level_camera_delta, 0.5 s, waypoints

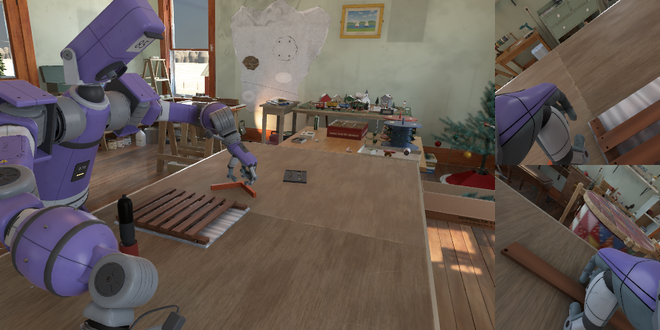R -189 481 295, -1 100 0, -42 0 -91, 22, tips 17 21 106, 17 73 107, 7 44 74, -10 40 66. L -15 395 1074, -12 99 2, -90 -12 42, 15, tips 17 -26 107, 17 -68 108, 6 -44 74, -10 -40 66. Base. Camera 1237, 1 29 96, 100 -2 0

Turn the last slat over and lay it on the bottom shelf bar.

R500501500500500500492t501505500i501492501m500500499r500500500 L500500500t500500500m500500499r500500500 B500500500
